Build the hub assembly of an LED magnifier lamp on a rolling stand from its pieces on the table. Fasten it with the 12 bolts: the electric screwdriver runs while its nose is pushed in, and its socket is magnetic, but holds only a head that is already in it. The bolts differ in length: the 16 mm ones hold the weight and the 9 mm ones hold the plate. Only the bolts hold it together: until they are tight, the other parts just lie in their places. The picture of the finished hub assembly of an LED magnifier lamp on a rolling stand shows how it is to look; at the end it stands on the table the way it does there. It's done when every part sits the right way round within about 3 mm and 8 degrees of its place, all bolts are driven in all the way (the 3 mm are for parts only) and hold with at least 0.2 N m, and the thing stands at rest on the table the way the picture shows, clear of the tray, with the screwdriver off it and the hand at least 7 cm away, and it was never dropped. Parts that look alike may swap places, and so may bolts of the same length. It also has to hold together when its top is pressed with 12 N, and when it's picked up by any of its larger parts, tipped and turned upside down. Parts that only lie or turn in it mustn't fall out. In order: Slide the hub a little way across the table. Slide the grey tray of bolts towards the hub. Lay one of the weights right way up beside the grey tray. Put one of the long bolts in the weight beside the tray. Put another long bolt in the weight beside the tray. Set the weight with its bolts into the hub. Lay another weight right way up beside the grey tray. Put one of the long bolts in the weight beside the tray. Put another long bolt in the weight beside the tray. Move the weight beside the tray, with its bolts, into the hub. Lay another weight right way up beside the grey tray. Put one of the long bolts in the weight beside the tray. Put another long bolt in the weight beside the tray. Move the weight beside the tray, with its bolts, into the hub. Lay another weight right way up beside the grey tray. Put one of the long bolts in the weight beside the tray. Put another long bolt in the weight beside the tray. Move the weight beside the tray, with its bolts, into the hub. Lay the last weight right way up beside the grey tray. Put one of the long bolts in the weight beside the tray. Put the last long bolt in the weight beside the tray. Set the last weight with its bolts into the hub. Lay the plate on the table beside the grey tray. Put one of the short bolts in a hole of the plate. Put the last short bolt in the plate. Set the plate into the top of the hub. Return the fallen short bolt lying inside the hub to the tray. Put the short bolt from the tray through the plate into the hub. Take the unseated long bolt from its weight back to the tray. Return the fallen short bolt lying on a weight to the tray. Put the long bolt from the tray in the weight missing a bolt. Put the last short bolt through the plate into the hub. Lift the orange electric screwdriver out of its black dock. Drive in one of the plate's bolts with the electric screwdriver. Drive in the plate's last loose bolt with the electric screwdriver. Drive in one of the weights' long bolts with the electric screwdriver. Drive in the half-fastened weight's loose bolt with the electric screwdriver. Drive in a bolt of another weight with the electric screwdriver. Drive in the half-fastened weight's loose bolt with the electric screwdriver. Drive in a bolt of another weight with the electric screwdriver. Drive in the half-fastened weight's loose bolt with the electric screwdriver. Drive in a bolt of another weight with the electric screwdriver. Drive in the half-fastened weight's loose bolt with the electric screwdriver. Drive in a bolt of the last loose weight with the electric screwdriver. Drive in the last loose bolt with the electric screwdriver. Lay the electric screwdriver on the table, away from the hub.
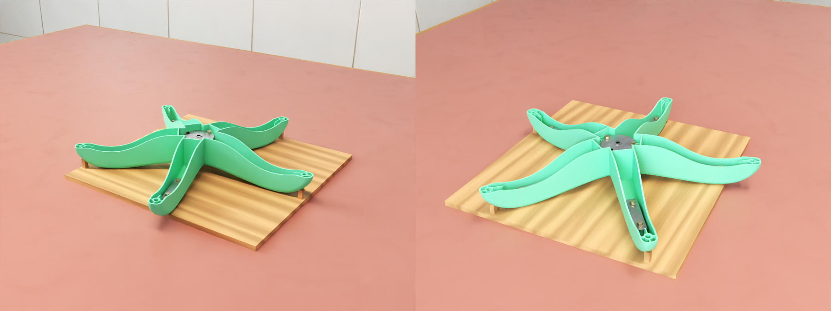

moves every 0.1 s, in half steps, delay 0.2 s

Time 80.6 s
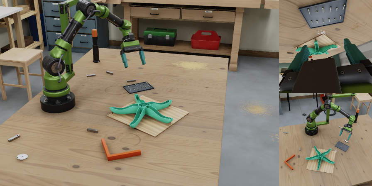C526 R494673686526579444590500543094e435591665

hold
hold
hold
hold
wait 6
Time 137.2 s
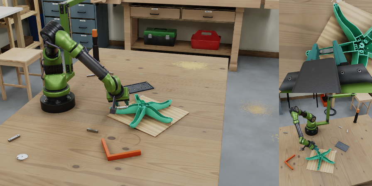C526 R478693612514574566599488493038e413598581

R500510500
hold
hold
hold
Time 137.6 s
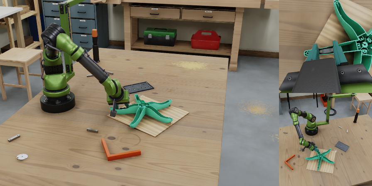C526 R478695612514574566599488493039e414600581

hold
Re494506494
R500502500500500500514
R500502500500500500506
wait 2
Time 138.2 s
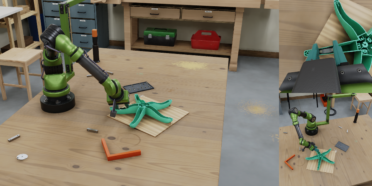C526 R478696612514574566599487493039e413600579

hold
hold
hold
R499500502
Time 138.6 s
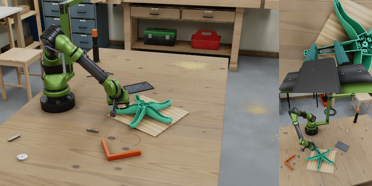C526 R478696612514574566599487493045e413600579

hold
R499498502
hold
hold
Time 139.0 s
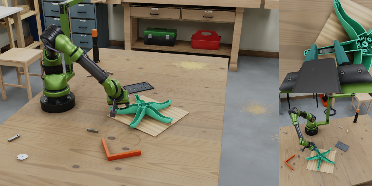C526 R478696612514574566599487493045e413600580

hold
hold
hold
hold
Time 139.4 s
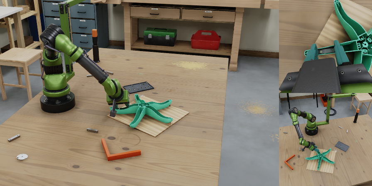C526 R478695612514574566599487493045e413600580

hold
hold
hold
hold
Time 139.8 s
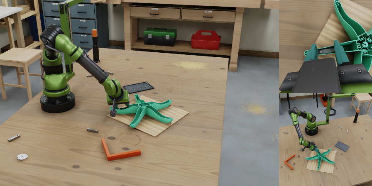C526 R478695612514574566599487493045e413600580

hold
hold
hold
hold
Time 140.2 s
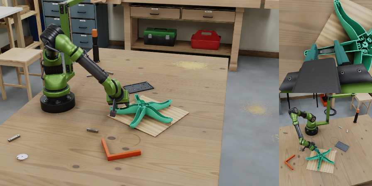C526 R478695612514574566599487493045e413600580

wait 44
R500496500
R502476501
R504458505500500500539
R512462529494504501500
R522474558489510502500
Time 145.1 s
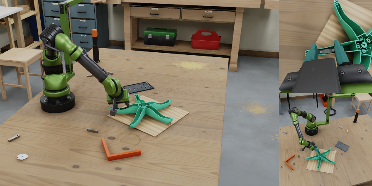C526 R478693612514574566599487493045e412599581

R525488577485512504500
R524500586485512504500
R521504591485514504500
R517504593486514507500
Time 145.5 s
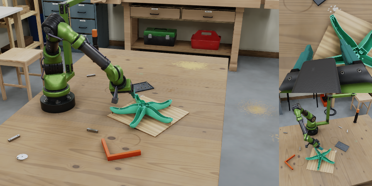C526 R482687623516579560599489488081e414591591

R511504592486514507500
R504504592485514504500
R497502592485514504500
R489502592486514507500
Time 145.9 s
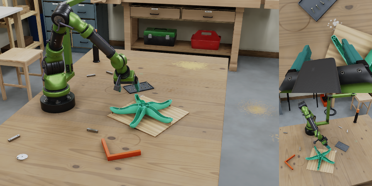C526 R486688646518587547597491478084e421583609

R482504592487514508500
R479502592487514508500
R474502589487512508500
R470502588486512507500
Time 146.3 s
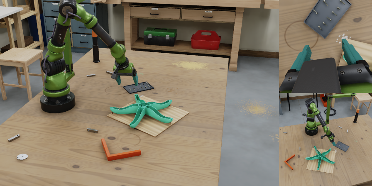C526 R484689664518591536595493470084e423580622

R466502590487514508500
R462502590487514508500
R459504586487514508500
R459502586489514509500
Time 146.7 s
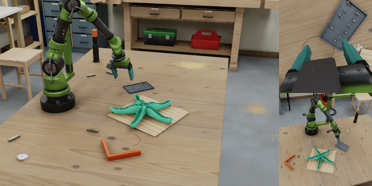C526 R477689683516596525592495461084e423579637

R457502586489512509500
R455502585489512509500
R455502585489512509500
R457502586489512509500
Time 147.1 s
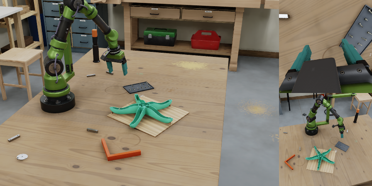C526 R467690705510599513588497452084e425582653

R458502585491512511500
R456504584492512509500
R459516576493510507500
R466528562496506507500
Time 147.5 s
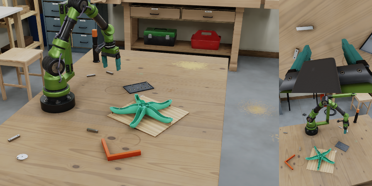C526 R458690721505600505583499445084e427586663

R481540535497504505500
R494544513
R501528503
hold
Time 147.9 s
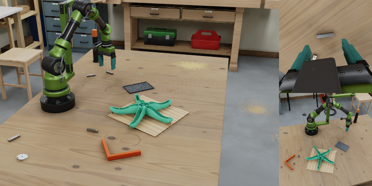C526 R451696734500600499580500440084e430593674

R500500500
hold
hold
hold
hold
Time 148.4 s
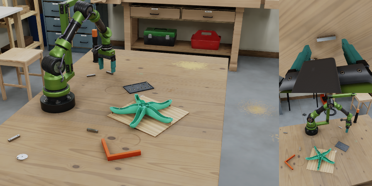C526 R451700734500600500580500440084e431595676

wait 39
R501500498499500502479
R504500501494504506500
R506504502489506509500
R506516502490504508500
R504526501492504504500
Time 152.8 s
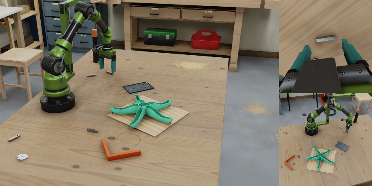C526 R452700734497600497579500438084e432596676

R502526501496502502500
R500520500
hold
R500502500500500500481
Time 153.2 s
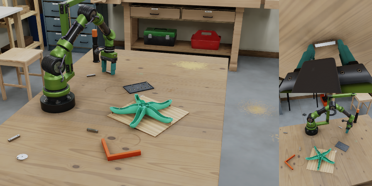C526 R452705734493599492578500437063e435601680

hold
hold
hold
hold
hold
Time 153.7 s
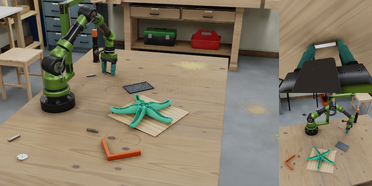C526 R452705734493599492578500437051e435601681

hold
hold
R500500500500500500504
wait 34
R500484500
R501462498
R506456492495492504500
R512466482487482508500
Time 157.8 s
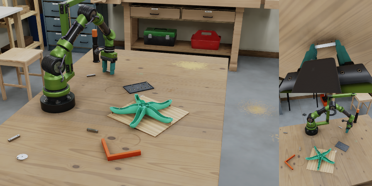C526 R452703734494599492578500437051e434601680

R517482475483476511500
R518494473482472509500
R519498472482470509500
R519500472480472508500
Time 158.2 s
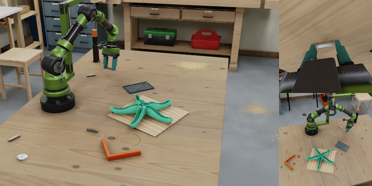C526 R456697729489597480587499451051e436601679

R520500470480472508500
R520500470480472508500
R522500471479472506500
R522498471478472504500
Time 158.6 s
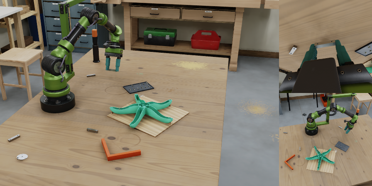C526 R459697724489593465595499469051e437605682

R522498471478472504500
R523498472479472503500
R523498472478472500500
R525498473478472500500
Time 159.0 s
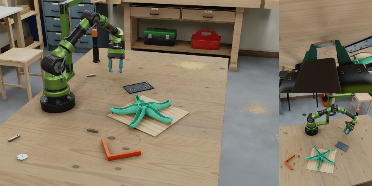C526 R465696717496585447600500493051e437610686

R525498473478472500500
R525498473479472498500
R525496473479472496500
R525496473479472496500
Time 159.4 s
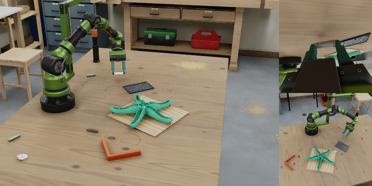C526 R470696711508576436599500512051e438612687

R527498475479472496500
R526498476480472494500
R524500478480472494500
R524504478481474492500
